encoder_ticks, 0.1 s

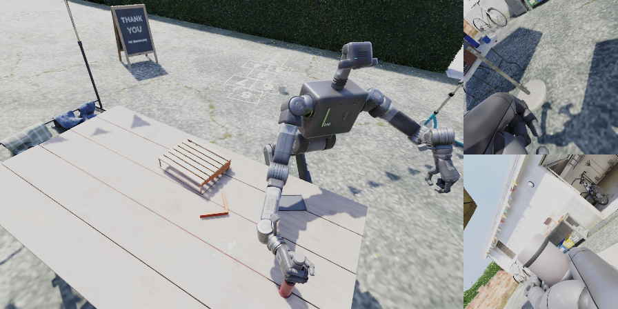R joints 44 23 22 45 103 -44 -11, 697 -443 200, 66 75 8, 74 -66 13, 0, tips 35 63 103, 20 36 70, 5 34 70, -9 30 66, -21 29 64. L joints 59 44 -39 113 46 -96 43, 512 227 222, 0 0 -100, -100 1 0, 5, tips 17 -33 106, 18 -62 108, 6 -44 74, -10 -40 66, -21 -39 59. Torso joints 269. Base. Camera 925 -821 948, -72 24 -65, 28 96 5
2551,2314,2302,2558,3225,1548,1922,0,35,63,103,20,36,70,5,34,70,-9,30,66,-21,29,64,2723,2552,1606,3337,2577,950,2542,5,17,-33,106,18,-62,108,6,-44,74,-10,-40,66,-21,-39,59,269,0,0,2048

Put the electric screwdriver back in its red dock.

2555,2304,2326,2560,3190,1537,1929,0,34,66,101,22,46,56,5,44,58,-11,43,53,-22,39,47,2723,2552,1607,3338,2577,950,2542,5,17,-33,107,18,-61,108,6,-44,74,-10,-40,66,-22,-40,59,269,0,0,2048
